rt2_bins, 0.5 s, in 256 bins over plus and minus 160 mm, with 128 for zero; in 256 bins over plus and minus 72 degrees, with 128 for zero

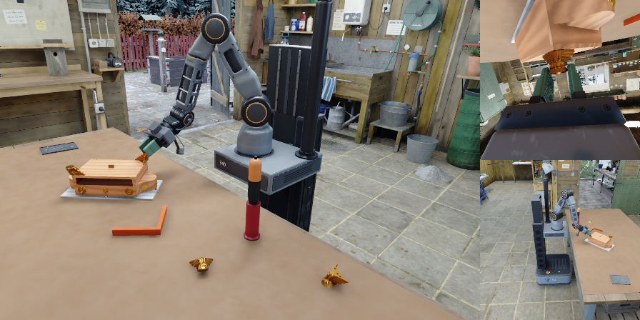R 420 -196 129, 85 0 -53, 0 100 1, 27. Base. Camera 922 816 549, -64 -66 -39, -73 69 3

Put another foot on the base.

0 127 127 127 128 128 128 207 128 128 128
